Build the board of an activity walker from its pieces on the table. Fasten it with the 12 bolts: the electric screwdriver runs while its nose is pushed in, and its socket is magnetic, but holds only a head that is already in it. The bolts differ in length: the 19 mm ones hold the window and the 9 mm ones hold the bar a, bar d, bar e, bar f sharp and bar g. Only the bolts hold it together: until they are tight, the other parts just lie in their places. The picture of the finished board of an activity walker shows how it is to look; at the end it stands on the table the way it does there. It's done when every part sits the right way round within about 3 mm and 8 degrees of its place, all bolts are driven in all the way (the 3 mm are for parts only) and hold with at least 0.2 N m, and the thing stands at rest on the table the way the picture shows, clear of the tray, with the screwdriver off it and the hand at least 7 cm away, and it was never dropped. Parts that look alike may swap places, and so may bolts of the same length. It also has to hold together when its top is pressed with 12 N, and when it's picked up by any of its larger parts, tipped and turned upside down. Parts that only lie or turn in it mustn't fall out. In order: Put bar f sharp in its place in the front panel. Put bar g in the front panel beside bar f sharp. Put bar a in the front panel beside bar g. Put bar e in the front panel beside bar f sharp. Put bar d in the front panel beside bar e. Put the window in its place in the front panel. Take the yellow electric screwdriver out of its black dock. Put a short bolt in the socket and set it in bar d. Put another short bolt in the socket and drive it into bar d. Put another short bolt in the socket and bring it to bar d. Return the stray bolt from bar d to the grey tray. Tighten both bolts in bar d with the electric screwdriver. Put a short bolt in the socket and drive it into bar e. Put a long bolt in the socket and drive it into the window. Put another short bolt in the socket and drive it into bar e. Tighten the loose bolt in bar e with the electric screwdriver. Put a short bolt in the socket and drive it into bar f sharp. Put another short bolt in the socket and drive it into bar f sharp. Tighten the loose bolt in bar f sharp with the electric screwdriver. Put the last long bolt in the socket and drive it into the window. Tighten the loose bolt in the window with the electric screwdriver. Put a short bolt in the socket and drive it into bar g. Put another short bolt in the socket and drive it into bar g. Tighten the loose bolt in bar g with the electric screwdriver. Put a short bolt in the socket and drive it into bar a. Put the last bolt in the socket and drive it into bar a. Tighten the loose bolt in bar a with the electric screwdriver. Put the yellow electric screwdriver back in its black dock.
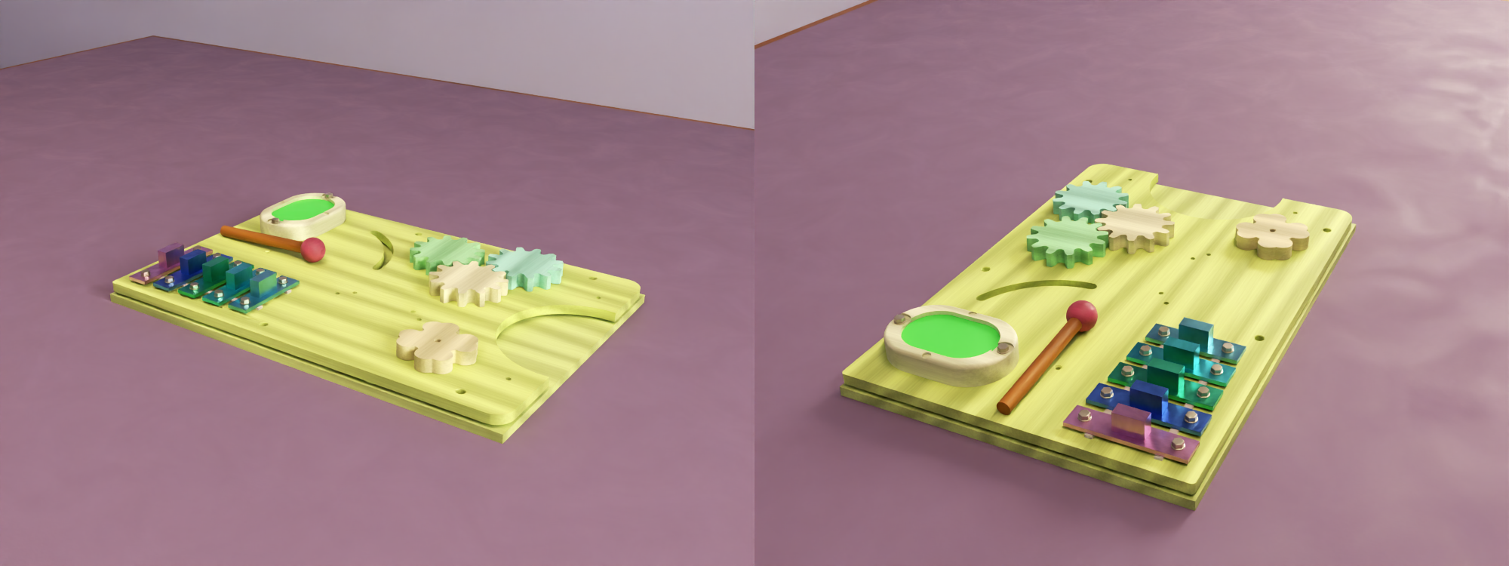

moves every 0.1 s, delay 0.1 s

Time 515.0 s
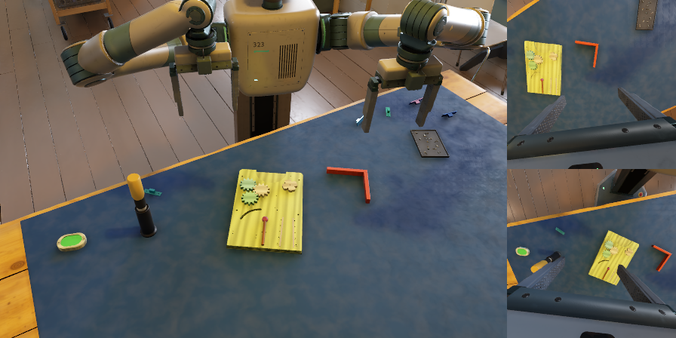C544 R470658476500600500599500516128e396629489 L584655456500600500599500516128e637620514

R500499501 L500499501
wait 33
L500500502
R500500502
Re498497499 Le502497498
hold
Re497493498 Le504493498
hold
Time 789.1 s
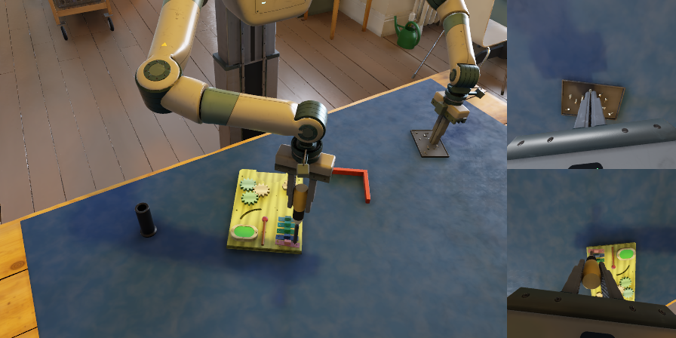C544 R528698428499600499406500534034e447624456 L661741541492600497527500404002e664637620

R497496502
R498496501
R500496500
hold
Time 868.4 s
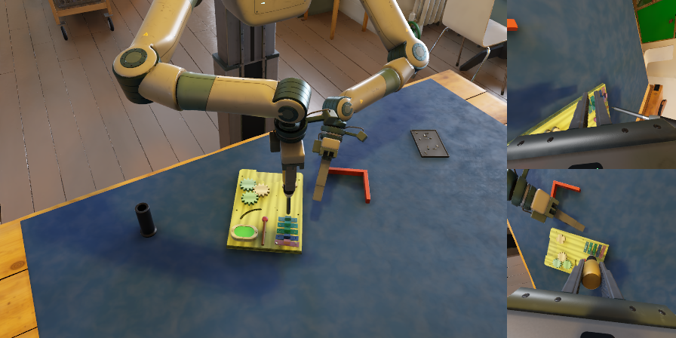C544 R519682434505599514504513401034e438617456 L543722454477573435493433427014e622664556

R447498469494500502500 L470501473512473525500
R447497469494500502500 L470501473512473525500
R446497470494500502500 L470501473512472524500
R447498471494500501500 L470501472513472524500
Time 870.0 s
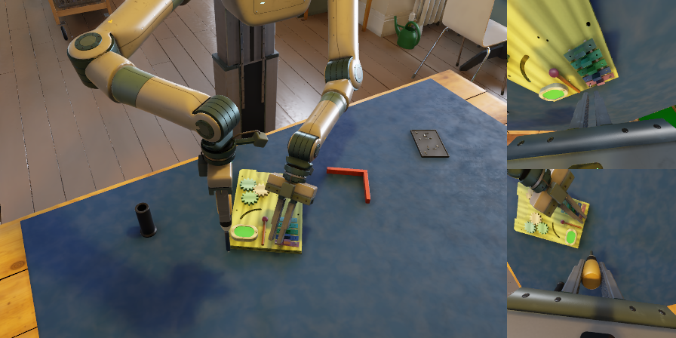C544 R482683411501600500504500400034e414612464 L514731426472579445589501455014e569669540

hold
hold
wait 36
L501499501500500500503
L501500501499496500500e500496496
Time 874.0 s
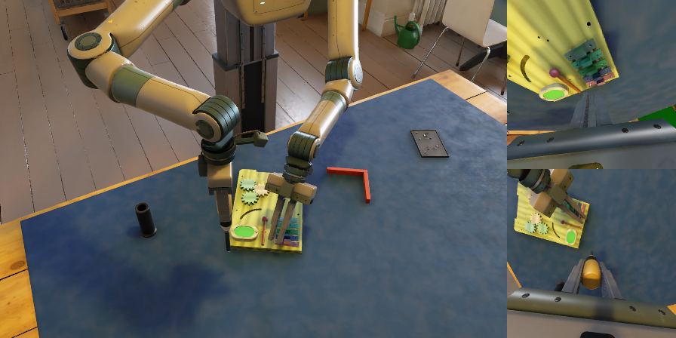C544 R482683411501600500504500400034e414612464 L513731426472579445589500455014e569670540

L501502500499491500496e498496496
L500504500499490500500
L500505501
L500505502
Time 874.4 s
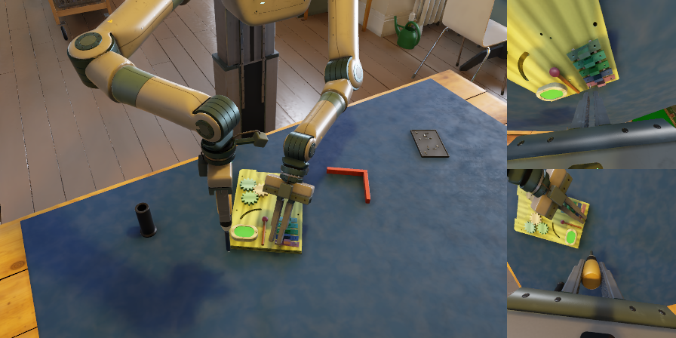C544 R482683411501600500504500400034e414612464 L513732426477579443593500462011e569669540

L500505502
L500504502e499496495
L500503501
L501502501e503493493
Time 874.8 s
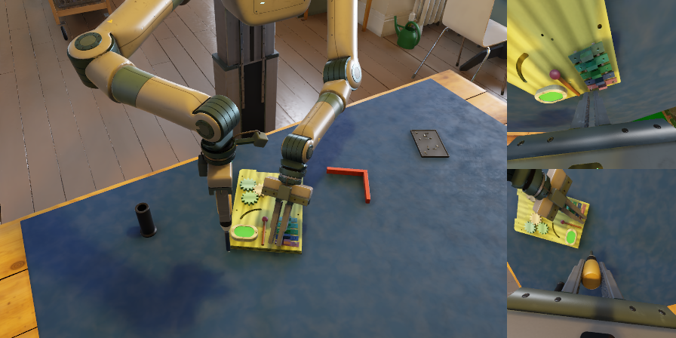C544 R482683411501600500504500400034e414612464 L513734426477578442593500464011e568669540

L501502501
L501501501e503494493
L500501501
L501501502
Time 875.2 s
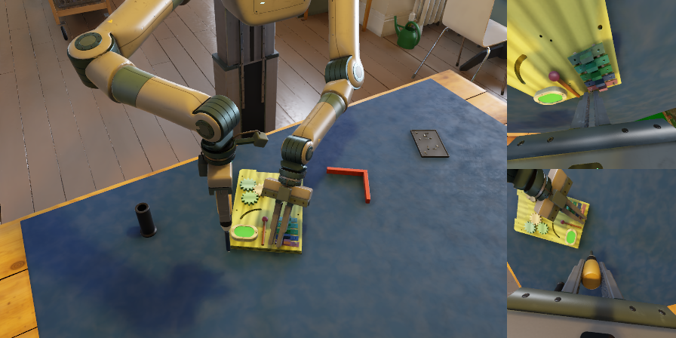C544 R482683411501600500504500400034e414612464 L513735426477578442593500464011e570668539

L500502503
hold
L500501502
hold
